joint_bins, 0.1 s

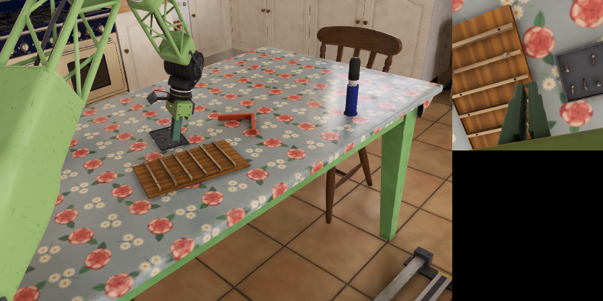R joints 8 52 90 16 49 -137, 913 -74 56, -14 23 -96, 89 46 -2, 6. Torso joints 609. Base. Camera -150 -360 633, 86 10 -50, 8 -99 -7

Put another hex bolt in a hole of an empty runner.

131 129 128 136 135 120 0 128 128 128 128
